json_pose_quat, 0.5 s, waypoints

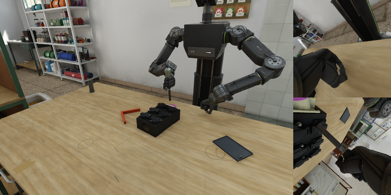R 554 -50 214, 96 -20 -21, 16 97 -18, 0, tips 30 54 86, 17 30 58, 5 26 62, -7 23 59, -18 23 58. L 380 162 23, 7 -5 -100, 62 79 1, 0, tips 14 -34 90, 16 -46 91, 5 -37 56, -8 -35 50, -18 -34 45. Base. Camera 1338 426 577, -72 -55 -42, -59 81 -5
{"right": {"position": [0.554, -0.050, 0.214], "rotation": [0.616, 0.008, 0.778, -0.119], "gripper": 0.000, "thumb": [0.030, 0.054, 0.086], "index": [0.017, 0.030, 0.058], "middle": [0.005, 0.026, 0.062], "ring": [-0.007, 0.023, 0.059], "little": [-0.018, 0.023, 0.058]}, "left": {"position": [0.380, 0.162, 0.023], "rotation": [0.040, 0.325, 0.945, -0.010], "gripper": 0.000, "thumb": [0.014, -0.034, 0.090], "index": [0.016, -0.046, 0.091], "middle": [0.005, -0.037, 0.056], "ring": [-0.008, -0.035, 0.050], "little": [-0.018, -0.034, 0.045]}, "base": [0.000, 0.000, 0.000]}

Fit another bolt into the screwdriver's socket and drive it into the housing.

{"right": {"position": [0.547, 0.022, 0.216], "rotation": [0.529, -0.051, 0.847, -0.020], "thumb": [0.029, 0.055, 0.085], "index": [0.017, 0.037, 0.046], "middle": [0.004, 0.039, 0.049], "ring": [-0.009, 0.037, 0.045], "little": [-0.019, 0.034, 0.037]}, "left": {"position": [0.396, 0.136, 0.021], "rotation": [0.256, 0.167, 0.952, -0.036], "thumb": [0.015, -0.035, 0.089], "index": [0.016, -0.043, 0.090], "middle": [0.005, -0.038, 0.056], "little": [-0.017, -0.034, 0.045]}}
